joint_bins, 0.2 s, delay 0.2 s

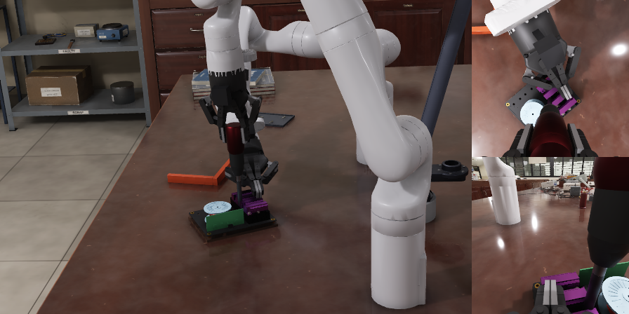R joints -35 89 -61 120 -6 17 117, 335 -9 828, -25 91 -32, 97 26 0, 0. L joints 27 25 -21 96 5 59 -124, 374 13 968, -4 -7 -100, -97 24 3, 37. Camera 175 1571 1524, 12 -92 -36, -99 -10 -7

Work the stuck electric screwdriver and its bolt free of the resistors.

128 128 128 128 128 128 128 0 128 127 128 129 128 126 128 83
